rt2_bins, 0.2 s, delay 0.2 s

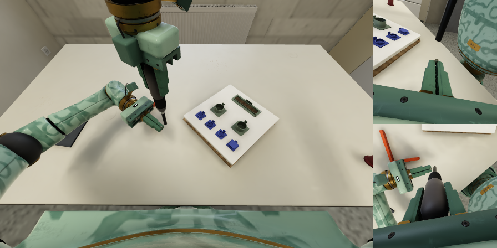R 402 68 302, 0 -1 -100, -57 -82 0, 34. L 411 95 107, -56 -80 -21, -83 56 9, 2. Base. Head 0 58. Camera 172 1 512, 53 0 -85, 0 -100 0

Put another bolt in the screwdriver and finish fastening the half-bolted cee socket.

0 128 128 125 128 128 128 255 128 128 128 128 128 128 255 128 128 128 128 128
